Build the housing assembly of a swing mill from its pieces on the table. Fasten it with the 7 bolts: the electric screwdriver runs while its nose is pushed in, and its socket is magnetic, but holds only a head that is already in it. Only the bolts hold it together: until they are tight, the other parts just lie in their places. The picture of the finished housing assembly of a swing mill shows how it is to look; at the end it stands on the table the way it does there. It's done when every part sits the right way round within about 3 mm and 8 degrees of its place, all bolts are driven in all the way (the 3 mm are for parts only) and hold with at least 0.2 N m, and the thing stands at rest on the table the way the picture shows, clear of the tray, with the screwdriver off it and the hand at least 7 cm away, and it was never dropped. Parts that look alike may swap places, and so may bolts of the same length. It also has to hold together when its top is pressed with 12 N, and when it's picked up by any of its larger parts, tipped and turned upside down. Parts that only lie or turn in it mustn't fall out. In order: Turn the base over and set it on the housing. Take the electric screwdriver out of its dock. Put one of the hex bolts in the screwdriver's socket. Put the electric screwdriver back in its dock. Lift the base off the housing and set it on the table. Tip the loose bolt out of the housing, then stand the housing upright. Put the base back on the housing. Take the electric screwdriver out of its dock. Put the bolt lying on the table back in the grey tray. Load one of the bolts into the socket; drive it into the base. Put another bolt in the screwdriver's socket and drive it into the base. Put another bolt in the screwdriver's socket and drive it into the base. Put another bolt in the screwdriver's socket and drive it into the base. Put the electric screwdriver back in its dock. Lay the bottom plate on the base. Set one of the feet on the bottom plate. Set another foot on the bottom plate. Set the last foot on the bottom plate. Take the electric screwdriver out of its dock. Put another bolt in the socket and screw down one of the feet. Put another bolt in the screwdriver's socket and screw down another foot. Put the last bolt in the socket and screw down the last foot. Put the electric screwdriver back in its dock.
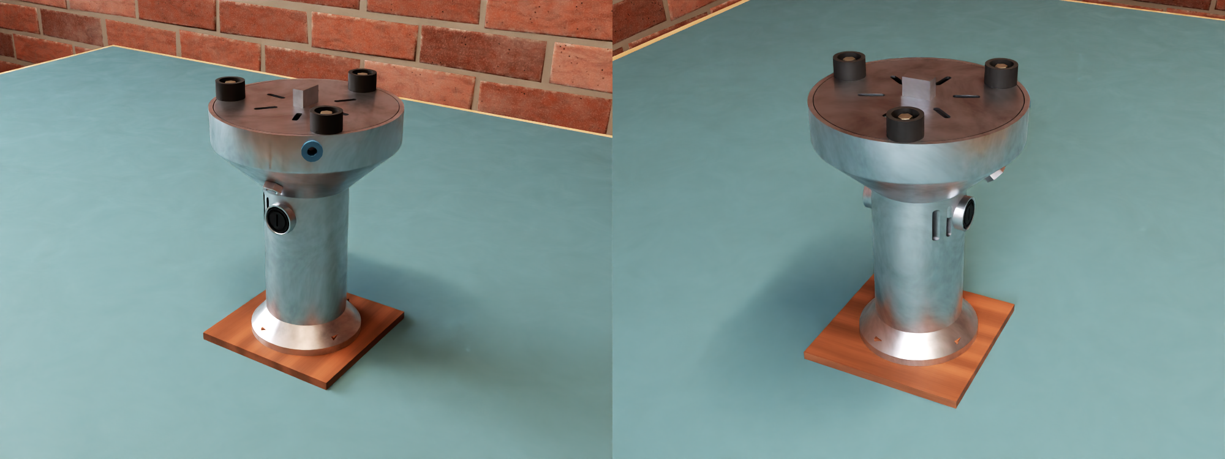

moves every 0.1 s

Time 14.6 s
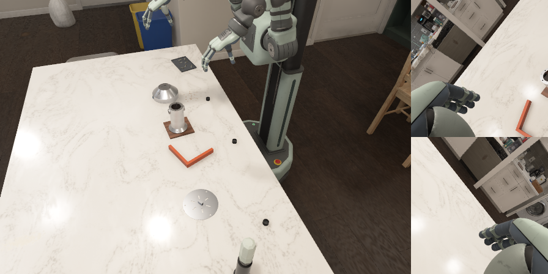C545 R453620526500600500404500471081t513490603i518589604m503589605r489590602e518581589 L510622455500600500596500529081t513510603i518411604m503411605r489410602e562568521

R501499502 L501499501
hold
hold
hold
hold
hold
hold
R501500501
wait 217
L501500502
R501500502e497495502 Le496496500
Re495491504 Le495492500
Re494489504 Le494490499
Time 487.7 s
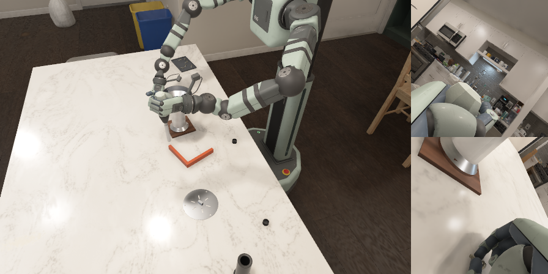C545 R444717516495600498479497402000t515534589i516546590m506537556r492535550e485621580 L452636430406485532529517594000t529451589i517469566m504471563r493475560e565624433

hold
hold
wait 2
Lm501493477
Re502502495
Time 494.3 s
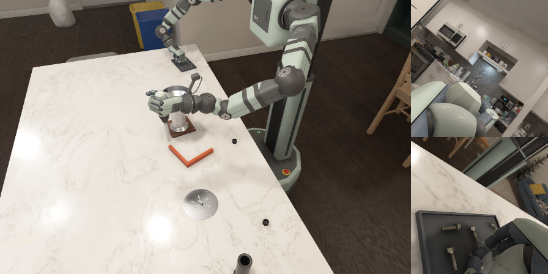C545 R462716619501600494588496453000t516534590i516545591m506538553r491536547e486624625 L452636430406485532529517594000t530451588i517469566m505471563r493475560e565624433

hold
Lt500489494
hold
Rt501509495i502491493
Rt500504498i501496497 Lt499489494
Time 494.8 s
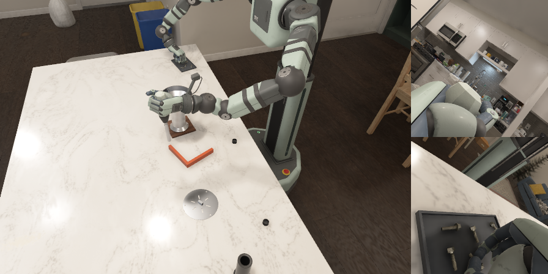C545 R462716619501600494588496453000t516534590i516545591m506538553r491536547e486624625 L452636430406485532529517594000t531451589i517469566m505471563r493475560e565624433

Rt500499500i500500501
Ri500501500 Lm500493477
Rt500499500
Rt500498500i499502500 Lt498489494
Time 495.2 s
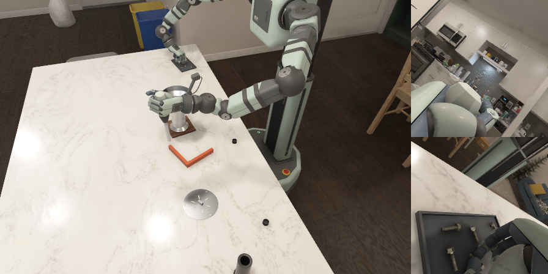C545 R462716619501600494588496453000t516533590i516546591m506538553r491536547e486624625 L452636430406485532529517594000t531451589i517469566m505471563r493475560e565624433

Rt500497500i499503500
Rt500494500i499507500m500499502r500499502 Lr499491477
Rt499495500i499507500m500500505r500499504
Rt499496500i500504500m500500505r501498505
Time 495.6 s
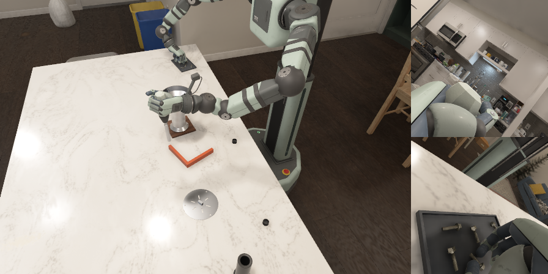C545 R462716619501600494588496453004t516529590i515552591m506537554r491535549e486624625 L452636430406485532529517594000t530451589i517469566m505471563r492475559e565624433

Ri500501500m500500505r501499505
Rm500500505r500499504
Rm500499504r500500503
Rr500500502 Li499494477
